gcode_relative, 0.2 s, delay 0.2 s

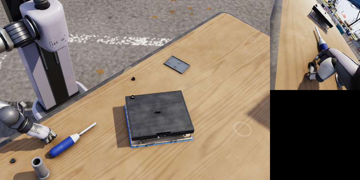R 464 -300 770, -9 4 -100, 77 64 -5, 16, tips 14 20 90, 14 60 92, 5 36 62, -8 34 56. Base. Camera 1144 -427 1788, -48 43 -77, 66 75 1

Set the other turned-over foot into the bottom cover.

G91 G1 X0.2 Y0.1 Z-1.1
